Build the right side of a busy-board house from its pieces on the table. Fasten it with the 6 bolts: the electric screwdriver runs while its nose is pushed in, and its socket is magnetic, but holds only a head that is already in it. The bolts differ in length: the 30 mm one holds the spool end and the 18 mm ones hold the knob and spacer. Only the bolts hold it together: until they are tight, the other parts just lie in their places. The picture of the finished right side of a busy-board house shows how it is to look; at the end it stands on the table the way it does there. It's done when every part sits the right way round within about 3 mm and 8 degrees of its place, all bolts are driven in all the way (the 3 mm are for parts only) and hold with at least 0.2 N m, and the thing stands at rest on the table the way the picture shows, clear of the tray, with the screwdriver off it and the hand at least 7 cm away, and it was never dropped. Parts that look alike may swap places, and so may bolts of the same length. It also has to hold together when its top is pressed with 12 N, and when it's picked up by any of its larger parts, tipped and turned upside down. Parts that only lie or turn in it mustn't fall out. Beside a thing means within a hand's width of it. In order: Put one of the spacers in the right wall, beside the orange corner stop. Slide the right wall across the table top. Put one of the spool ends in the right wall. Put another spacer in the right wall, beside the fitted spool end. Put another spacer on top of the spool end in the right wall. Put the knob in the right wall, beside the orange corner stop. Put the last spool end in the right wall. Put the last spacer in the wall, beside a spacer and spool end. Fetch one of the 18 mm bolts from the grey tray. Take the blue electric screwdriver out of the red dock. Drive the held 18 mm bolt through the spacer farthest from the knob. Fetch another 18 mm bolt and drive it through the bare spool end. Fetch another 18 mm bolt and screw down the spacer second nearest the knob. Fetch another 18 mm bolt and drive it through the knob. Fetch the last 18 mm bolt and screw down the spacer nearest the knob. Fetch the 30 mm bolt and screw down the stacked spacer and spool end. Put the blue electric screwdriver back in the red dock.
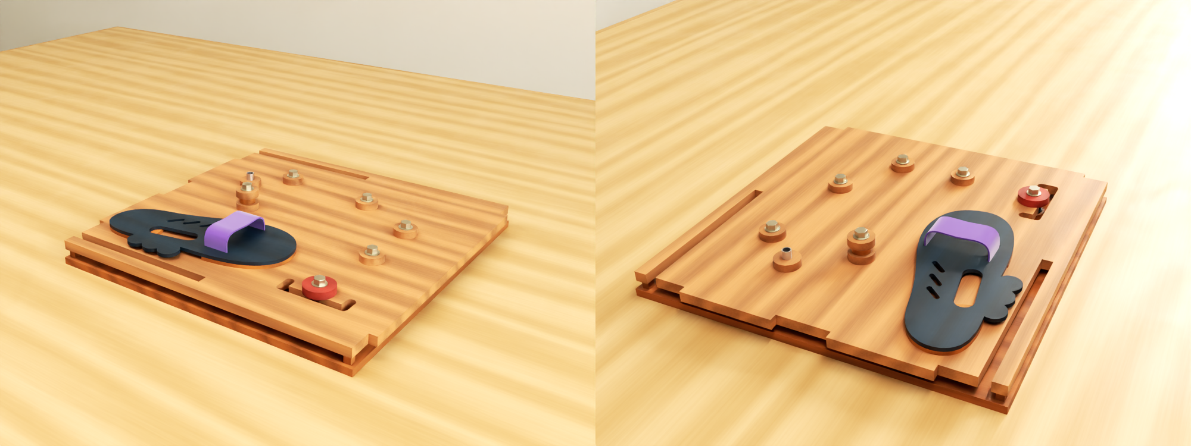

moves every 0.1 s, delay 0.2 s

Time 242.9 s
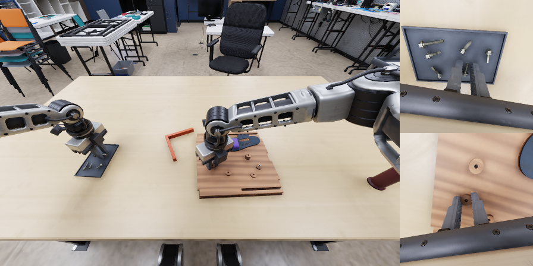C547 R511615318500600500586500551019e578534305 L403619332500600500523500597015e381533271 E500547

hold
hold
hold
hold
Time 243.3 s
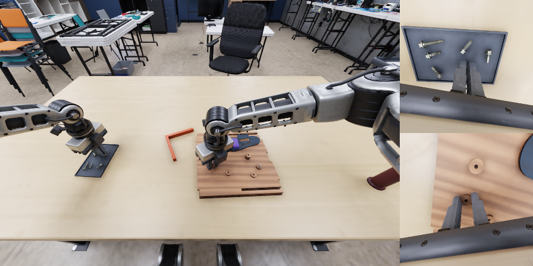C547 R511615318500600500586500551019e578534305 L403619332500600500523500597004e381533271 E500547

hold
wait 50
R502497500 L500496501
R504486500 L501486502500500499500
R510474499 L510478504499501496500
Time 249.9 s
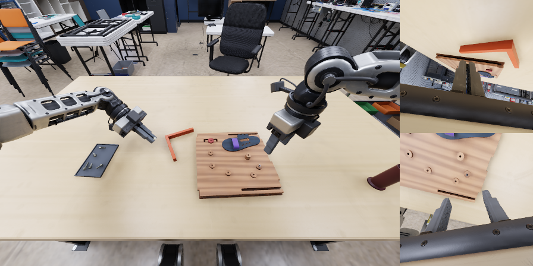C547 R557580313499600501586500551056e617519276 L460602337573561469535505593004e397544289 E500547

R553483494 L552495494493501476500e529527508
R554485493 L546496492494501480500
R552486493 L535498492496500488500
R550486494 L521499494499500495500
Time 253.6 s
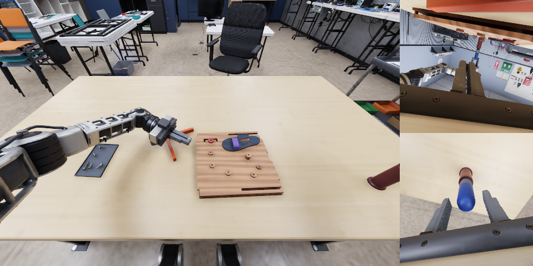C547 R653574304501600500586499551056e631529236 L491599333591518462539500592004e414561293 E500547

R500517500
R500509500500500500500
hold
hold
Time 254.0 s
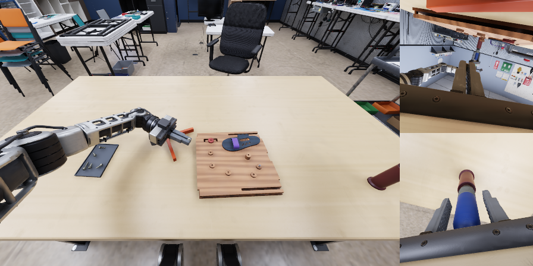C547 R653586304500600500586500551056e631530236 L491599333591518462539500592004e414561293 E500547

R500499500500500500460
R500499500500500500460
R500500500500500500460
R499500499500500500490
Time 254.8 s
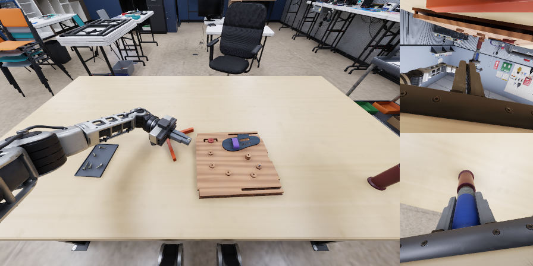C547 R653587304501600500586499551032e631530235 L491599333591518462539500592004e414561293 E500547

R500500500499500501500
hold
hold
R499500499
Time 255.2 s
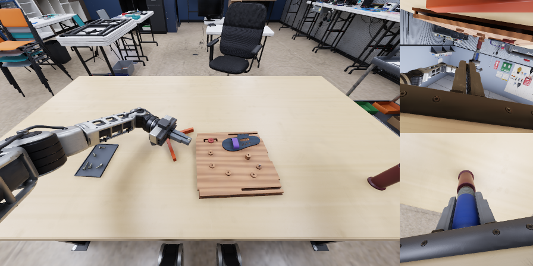C547 R653587304500600500586499551032e631530235 L491599333591518462539500592004e414561293 E500547

hold
hold
hold
hold
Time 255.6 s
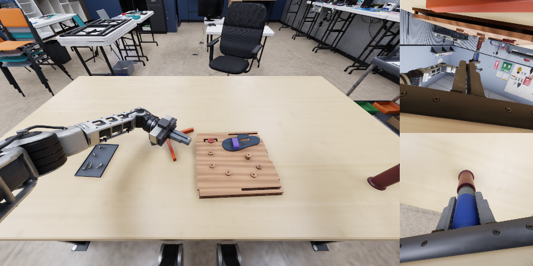C547 R653587304500600500586499551032e631530235 L491599333591518462539500592004e414561293 E500547

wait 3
R499493500
R499482500
R499467501
R499457501
R500454500
R501455500
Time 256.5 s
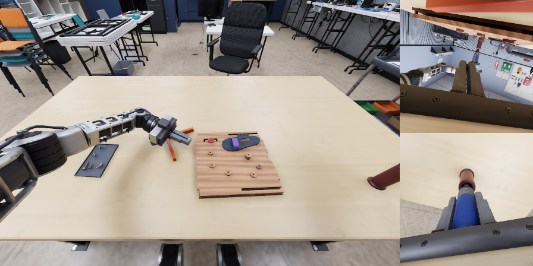C547 R653580304500600500586500551032e631530236 L491599333591518462539500592004e414561293 E500547

R492464501
R479476503
R465486506 L500500500
R455492509
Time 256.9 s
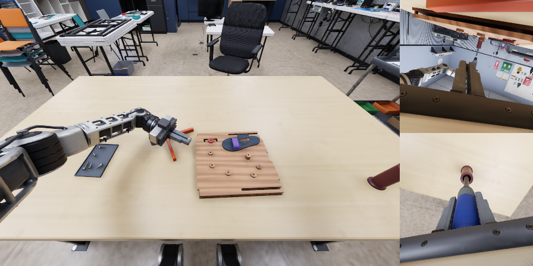C547 R652562304500600500586500550032e630528239 L491599333591518462539500592004e414561293 E500547

R449495510
R447496509
R445497510
R444499512
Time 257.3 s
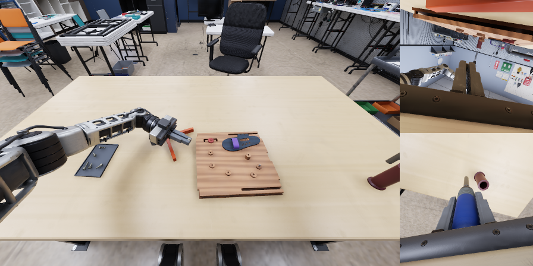C547 R634557307501600500586500551032e630527240 L491599333591518462539500592004e414561293 E500547

R444499512e497492519
R445499511
R445498511
R445498511e491490529
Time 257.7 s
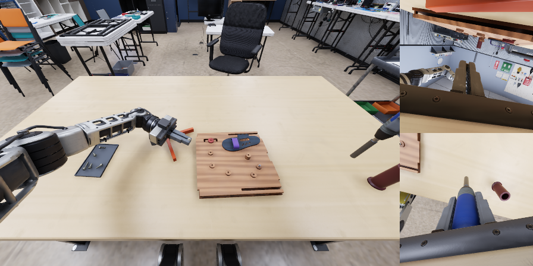C547 R611557312500600500586500551032e629526246 L491600333591518462539500592004e414561293 E500547

R444496511
R445496511
R446498511
R447500511
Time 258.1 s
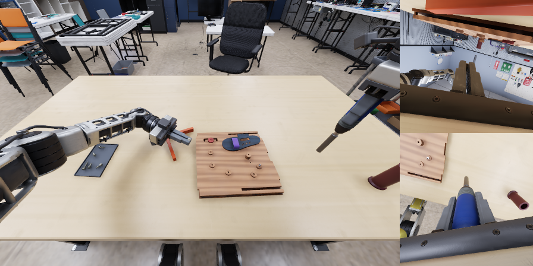C547 R587555316500600500586500551032e626521259 L491599333591519462539500592004e414561293 E500547

R447499510
R447499508e475488534
R446499507
R446500508
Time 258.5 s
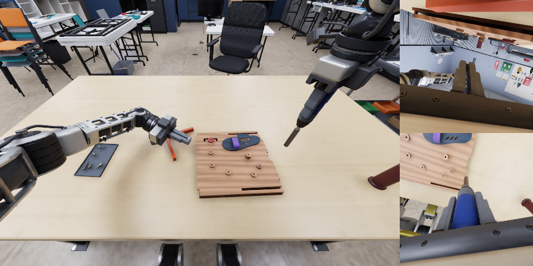C547 R564555321500600500586500551032e617516274 L491599333591519462539500592004e414561293 E500547

R446501510
R446501511
R445500510
R444499508e455491525
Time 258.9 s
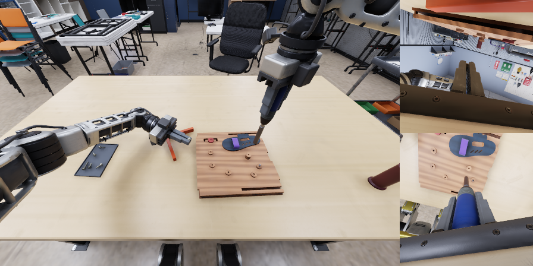C547 R541556324500600500586500551032e603512289 L491599333591519462539500592004e414561293 E500547

R443499508
R444499509
R447501510
R450504510
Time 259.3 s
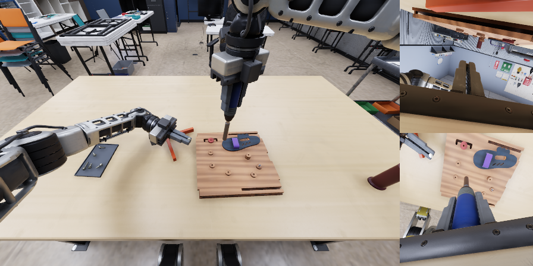C547 R517556328500600500586500551032e584510300 L491599333591518462539500592004e414561293 E500547

R460506508
R472507506
R485504504
hold
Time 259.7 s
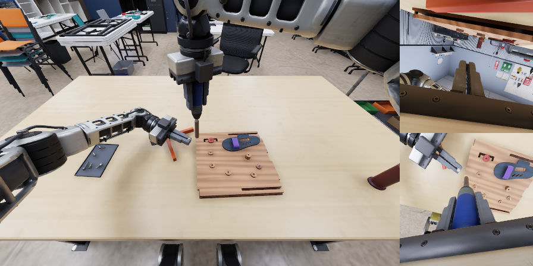C547 R496558331500600499586501551032e563510306 L491599333591518462539500592004e414561293 E500547

hold
hold
R500500500
hold
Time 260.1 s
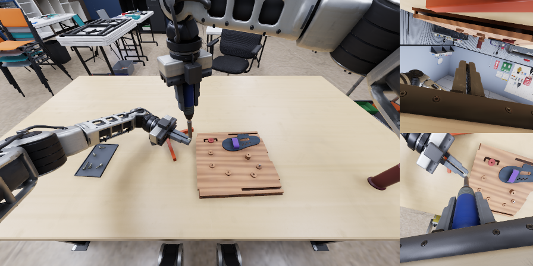C547 R492559332499600500586501551032e559511306 L491599333591518462539500592004e414561293 E500547

hold
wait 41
R500500501
R498503503
R497507503
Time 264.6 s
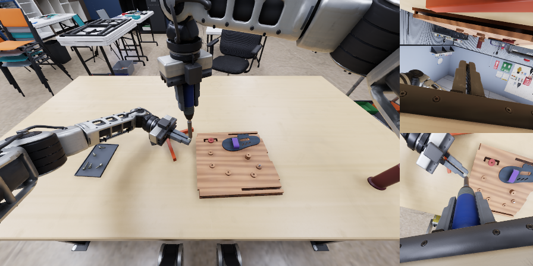C547 R492560332499600500586501551032e559511306 L491599333591518462539500592004e414561293 E500547

R498507502
R500504501
hold
hold
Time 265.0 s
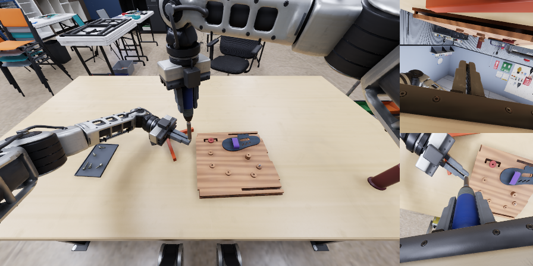C547 R491562333499600500586501551032e558512306 L491599333591518462539500592004e414561293 E500547

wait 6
R499500500
R498501500
R498502500
R499503500
R500505500 L500499500
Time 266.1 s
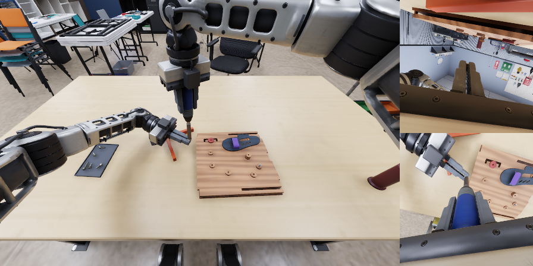C547 R491563333499600500586501551032e558512307 L491599333591519462539500592004e414561293 E500547

R500506500
hold
hold
hold
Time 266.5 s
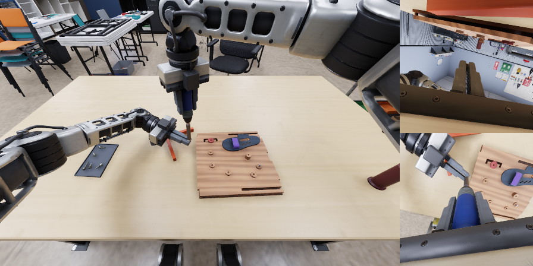C547 R491564334499600500586501551032e558513307 L491600333591519462538500592004e414561293 E500547

hold
hold
hold
hold
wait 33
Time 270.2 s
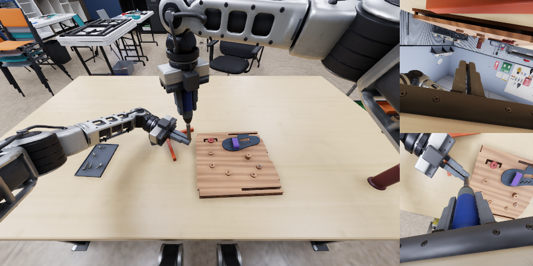C547 R491564334499600500586501551032e558513307 L491599333591519462539500592004e414561293 E500547

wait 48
R500503499
R500504500
R500504500
R500504500
hold
hold
hold
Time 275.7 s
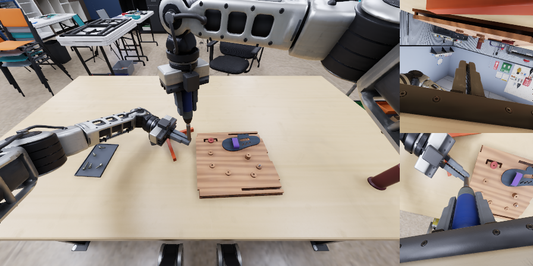C547 R491565334499600500586501551032e558513307 L491599333591519462539500592004e414561293 E500547

hold
hold
hold
hold
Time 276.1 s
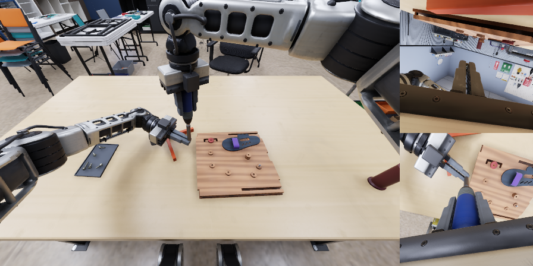C547 R491565334500600500586501551032e558513307 L491599333590519462539500592004e414561293 E500547

hold
hold
hold
hold
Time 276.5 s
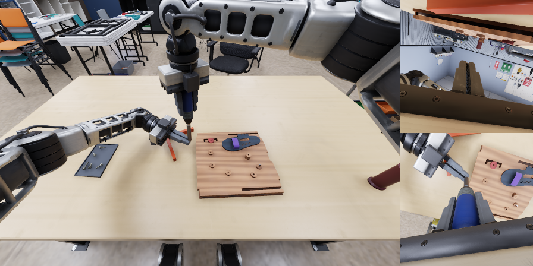C547 R491565334500600499586501551032e558513307 L491599333591519462538500592001e414561293 E500547

hold
hold
hold
hold
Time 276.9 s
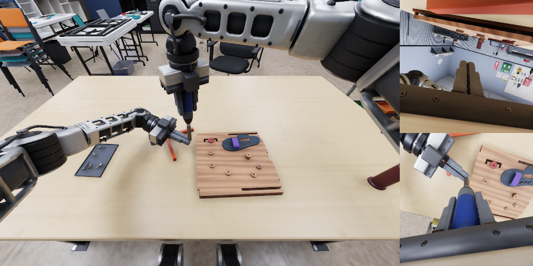C547 R491565334500600500586500551032e558513307 L491599333591519462539500592002e414561293 E500547

hold
hold
hold
hold
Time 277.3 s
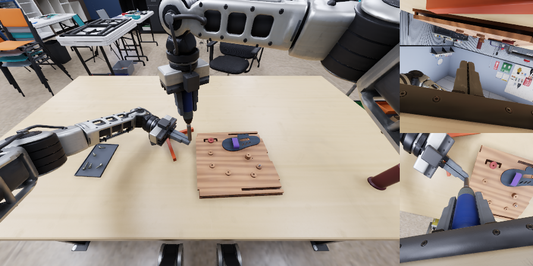C547 R491565334500600500586500551031e558513307 L491599333590519462539500592001e414561293 E500547

hold
hold
hold
hold
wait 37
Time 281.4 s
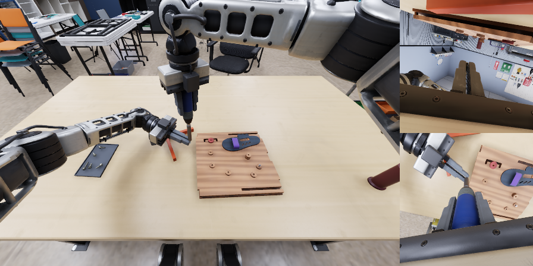C547 R491565334500600500586500551032e558513307 L491599333591519462539500592004e414561293 E500547

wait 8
L500499500500500500515
R499501499 L500499500500500500511
R499499499
hold
hold
hold
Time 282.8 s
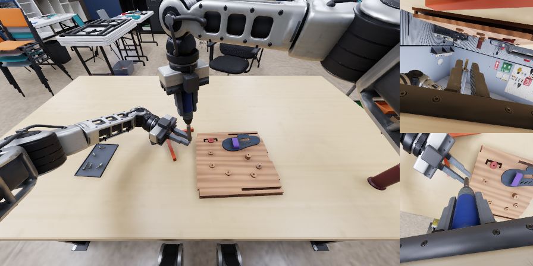C547 R491565334500600500586500551032e558513307 L491599333591519462539500592015e414561294 E500547

R500497500 L499501500
R503491498 L490498504
R508485496 L478496508499499502500
R521487489 L464495509497498511500
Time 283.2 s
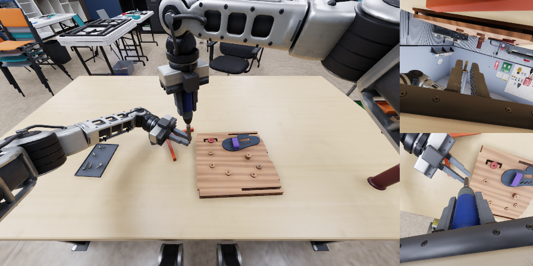C547 R491565334499600500586500551032e558513307 L491599333591519462539500592015e414561293 E500547

R535493482 L454496507495496521500
R547498478 L449498502494494527500
R552501477 L448501497494492530500
R553505478e553502481 L449504493494490532500e467464484
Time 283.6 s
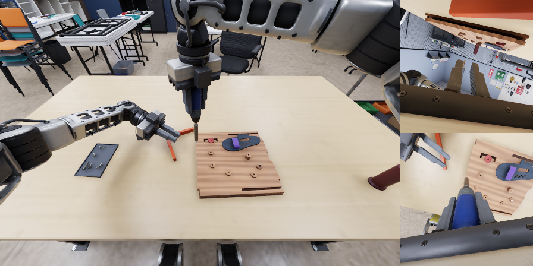C547 R499560329499600500586501551032e568511305 L477597337588531464535510593015e407555292 E500547

R553508478 L450505491495488531500
R553511478 L449506489496487530500
R552512479 L447506488497485530500
R549515479 L447505486499484530500
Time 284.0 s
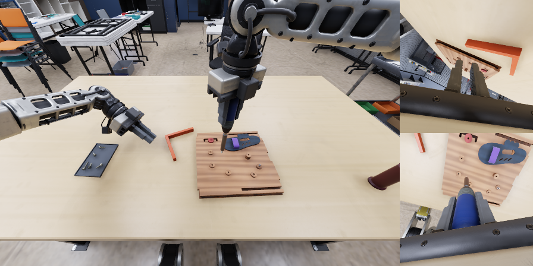C547 R521562320499600500586501551032e590512298 L455598334571565471512529595015e393540286 E500547

R546517479 L447505484500483529500e479477472
R534518483 L447507482502482528500
R520516490 L448508481504481527500
R508510496 L450510481505481526500
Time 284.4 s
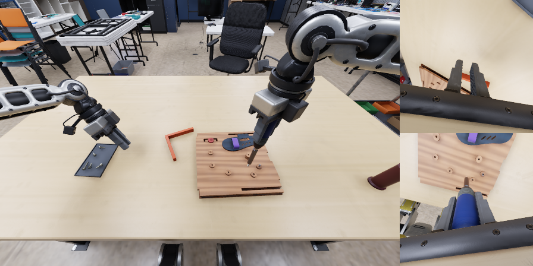C547 R542569311499600500586501551032e610518284 L433602328542589483476529593015e382531274 E500547

L453509483506481524500
L463511487505487517500
R500499500 L475512491503493509500
L487509495
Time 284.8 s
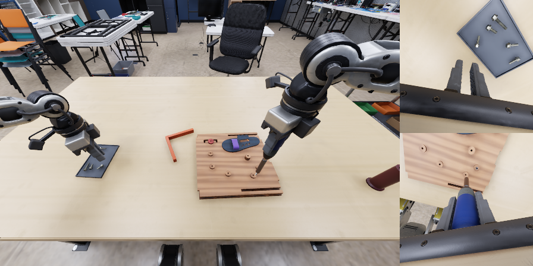C547 R548575308499600500586501551032e614521280 L412606320508600497444507583015e376529261 E500547

hold
L499500500
hold
hold
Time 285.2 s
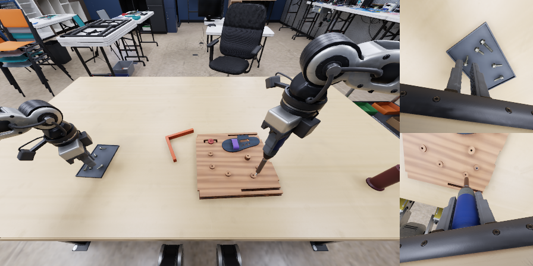C547 R548575308499600500586501551032e614521280 L405610317501600500439501579015e374530257 E500547

hold
hold
hold
hold
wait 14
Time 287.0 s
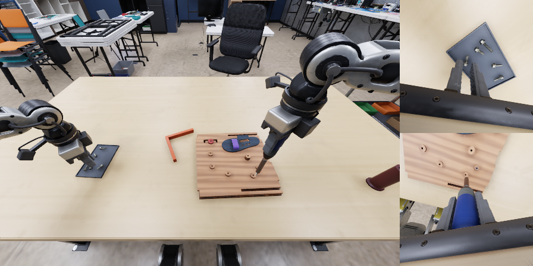C547 R548575308499600500586501551032e614521280 L405610317501600500439501579015e374530257 E500547

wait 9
L500502500
R498500501 L499509500
R497501501 L499517500
R497503502 L499520501
R498503503 L499519501
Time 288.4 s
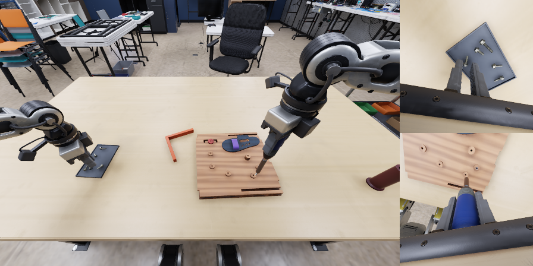C547 R548575309499600500586501551032e614521280 L405611318501600500439501579015e374530258 E500547

R499503503 L500515500
R500502501 L500511499
R500501500 L500506500
L500502500
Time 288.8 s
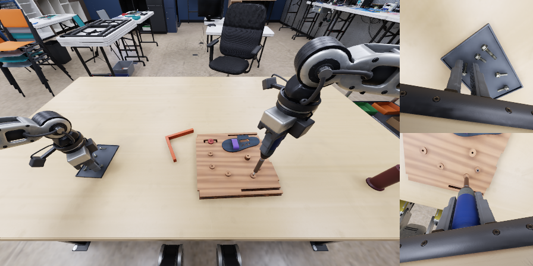C547 R547577310499600500586501551032e613522281 L404619318501600499439501579015e375532260 E500547

hold
L500500500500500500485
hold
hold
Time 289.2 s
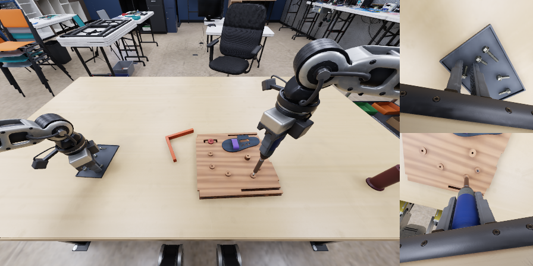C547 R547577310499600500586501551032e613522281 L404621318501600500439501579015e376532261 E500547

hold
hold
hold
hold
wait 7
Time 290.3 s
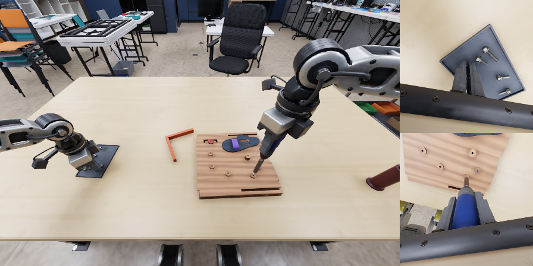C547 R547577310499600500586501551032e613522281 L404621318501600500439501579004e376532261 E500547

hold
hold
hold
hold
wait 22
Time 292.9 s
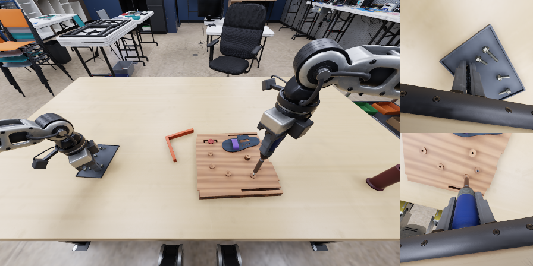C547 R547577310499600500586501551032e613522281 L404621318501600500439501579004e376532261 E500547

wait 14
R499500499
R499501499
R500502499
R500501499
R500501499
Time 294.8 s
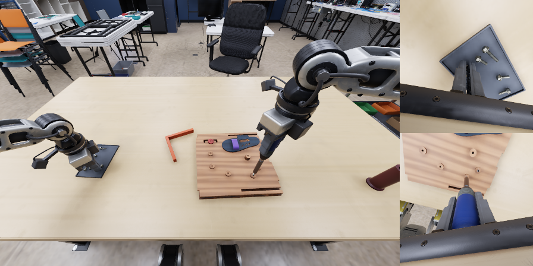C547 R546578309499600500586501551032e613522281 L404621318501600500439501579004e376532261 E500547

R500501500
hold
hold
hold
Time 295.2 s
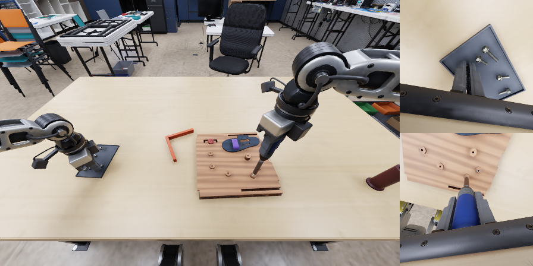C547 R547578309499600500586501551032e613522281 L404621318501600500439501579004e376532261 E500547

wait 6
R501499500
R501498500
R500498501
hold
R499500501
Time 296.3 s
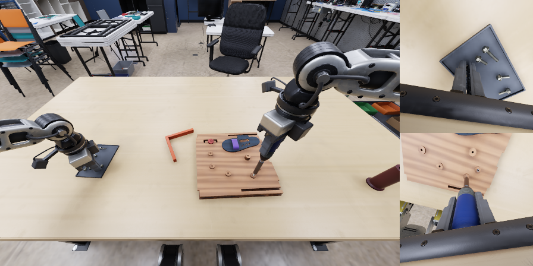C547 R547578309499600500586501551032e613522281 L404621318501600500439501579004e375532261 E500547

hold
R500501500
R500501499
hold
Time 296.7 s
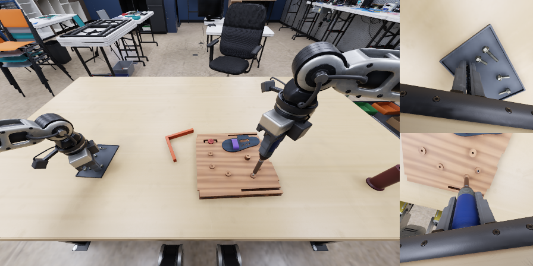C547 R547578310499600500586501551032e613522281 L404621318501600500439501579004e376532261 E500547

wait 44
R500500500
R501501501
R501503500
R500504500
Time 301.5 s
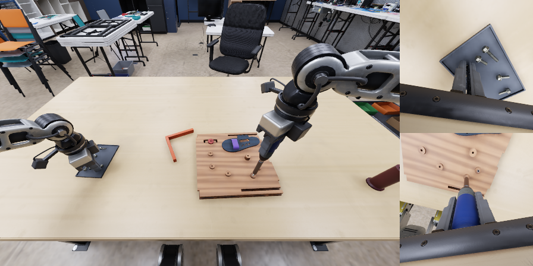C547 R547579309499600500586501551032e613523281 L404621318501600500439501579004e376532261 E500547

R500505500
R500504500
R501502500
hold
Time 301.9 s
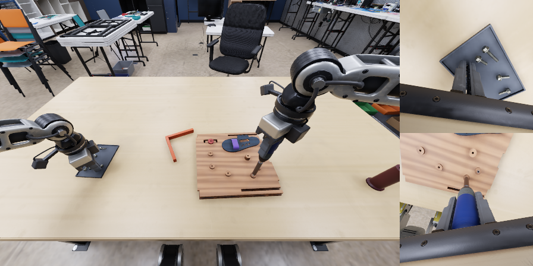C547 R547581310499600500586501551032e613524281 L404621318501600500439501579004e376532261 E500547

hold
R500501500
hold
hold
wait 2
